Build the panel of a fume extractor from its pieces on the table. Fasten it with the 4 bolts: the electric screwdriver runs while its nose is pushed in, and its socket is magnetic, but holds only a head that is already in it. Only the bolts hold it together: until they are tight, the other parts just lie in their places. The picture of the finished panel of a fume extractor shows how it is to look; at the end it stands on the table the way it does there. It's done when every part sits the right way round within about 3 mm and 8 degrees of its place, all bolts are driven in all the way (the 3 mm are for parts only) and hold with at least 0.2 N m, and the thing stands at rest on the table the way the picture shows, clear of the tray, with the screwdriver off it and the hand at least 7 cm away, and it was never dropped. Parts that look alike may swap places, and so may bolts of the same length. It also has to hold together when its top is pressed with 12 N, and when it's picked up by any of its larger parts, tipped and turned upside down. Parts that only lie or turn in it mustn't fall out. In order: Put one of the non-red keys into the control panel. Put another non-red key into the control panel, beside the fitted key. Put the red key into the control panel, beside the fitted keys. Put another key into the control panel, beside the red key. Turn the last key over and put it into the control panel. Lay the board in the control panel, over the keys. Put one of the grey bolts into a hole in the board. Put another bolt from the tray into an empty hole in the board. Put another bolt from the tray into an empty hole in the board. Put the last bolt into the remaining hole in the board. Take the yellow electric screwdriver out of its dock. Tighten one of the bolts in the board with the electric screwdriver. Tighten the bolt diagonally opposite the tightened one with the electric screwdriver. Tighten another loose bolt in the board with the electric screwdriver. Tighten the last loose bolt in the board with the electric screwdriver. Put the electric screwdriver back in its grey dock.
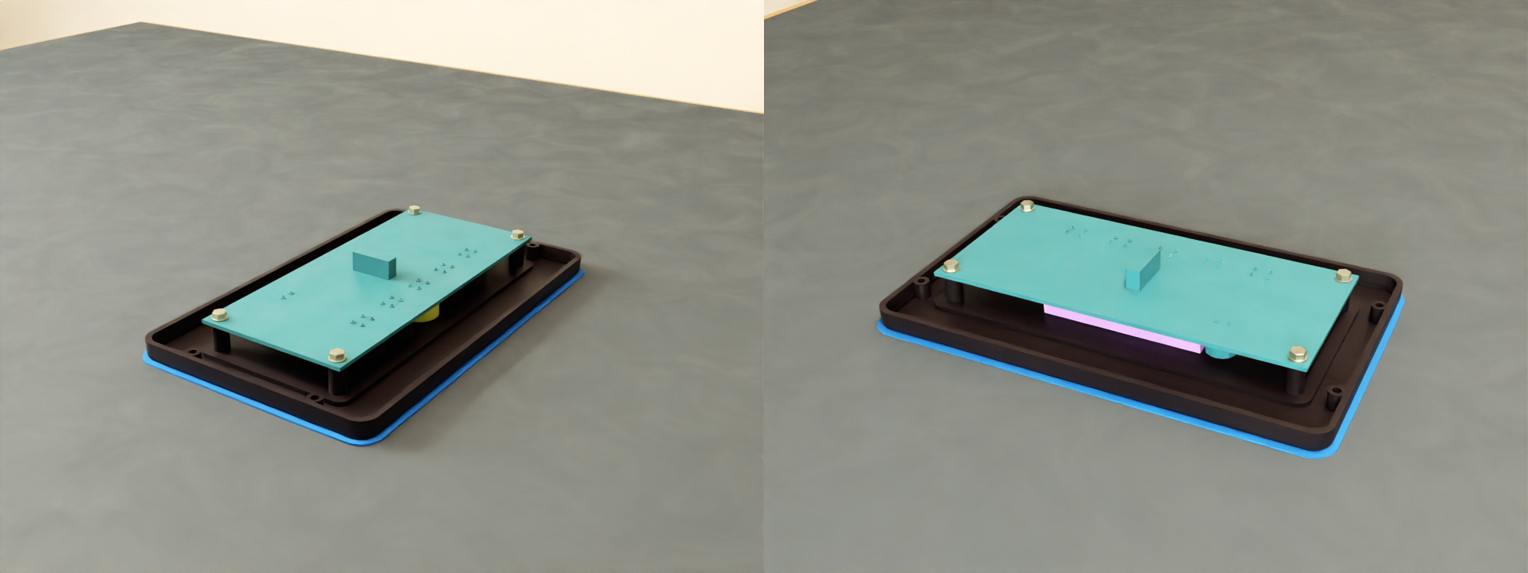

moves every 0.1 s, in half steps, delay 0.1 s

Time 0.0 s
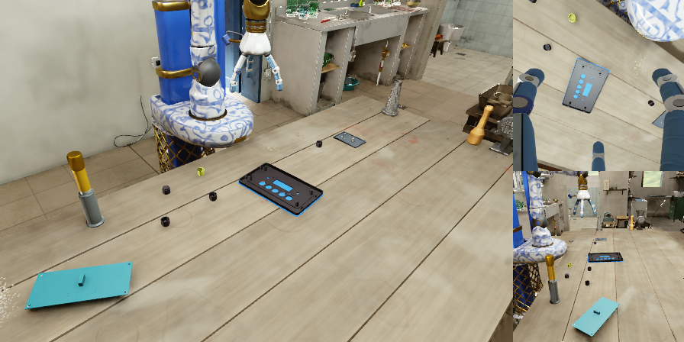C535 R497588497500600500575500566142t500418647i571541647m429541647e452520565

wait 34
R500496500
R500484500e500484500
R500466500e500464500
R500454500e500450500
R500448500e500444500
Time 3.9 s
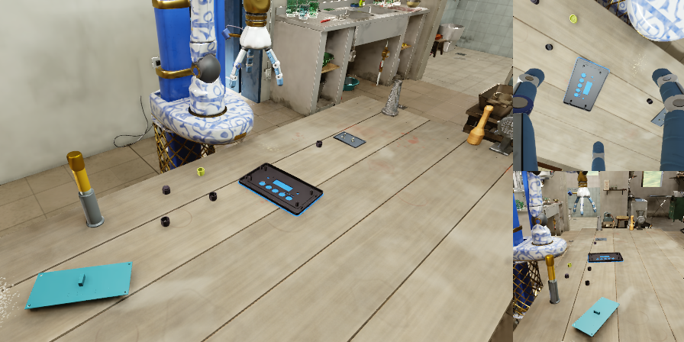C535 R497584497500600500575500566142t500418647i571541647m429541647e452517565

R500444500e500440500
R500448500e500440500
R500458500e500448500
R500474500e500460500
R500490500
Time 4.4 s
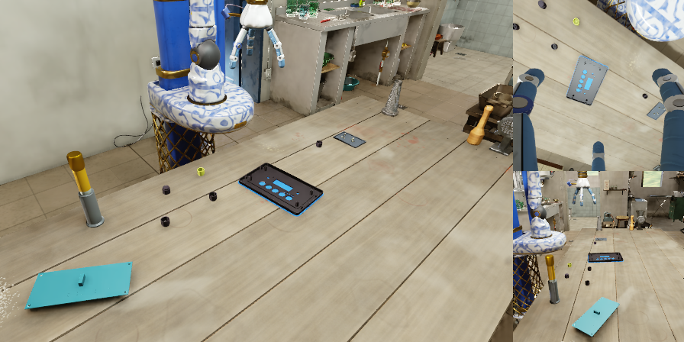C535 R497569497500600500575500566142t500418647i571541647m429541647e452504565

hold
hold
hold
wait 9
R499500498t500502500i498499500m502499500
R496506493500502500500t500508500i493496500m507496500
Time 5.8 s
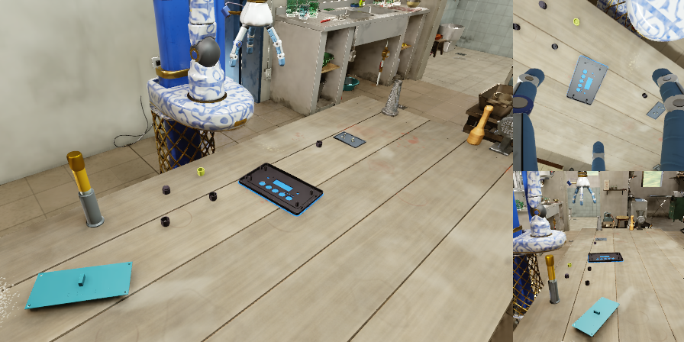C535 R497569497500600500575500566142t500418647i571541647m429541647e452502565

R489514485500504500500t500512500i490494500m510494500
R480528474500506500500t500511500i491495500m509495500
R469542466500510500500t500508500i491495500m509495500
R460554455500512500500t500506500i491495500m509495500
R455560450500514500500t500505500i491495500m509495500
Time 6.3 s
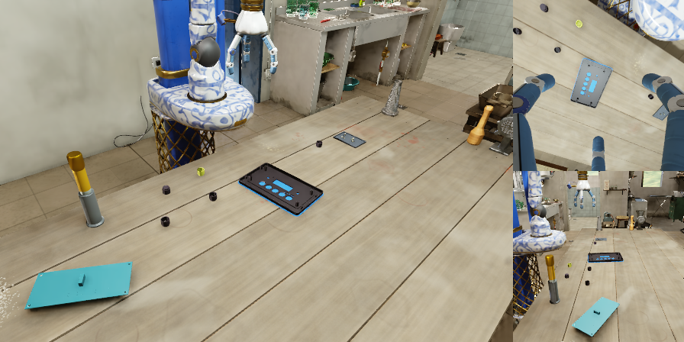C535 R493575492500600501578500562120t500432647i559534647m441534647e454502562

R454562445498516500500t500505500i491495500m509495500
R456562446498516501500t500507500i491495500m509495500
R456564444498516501500t500508500i491495500m509495500
R455568441498516500500t500508500i490494500m510494500
R452566443498516500500t500508500i490494500m510494500
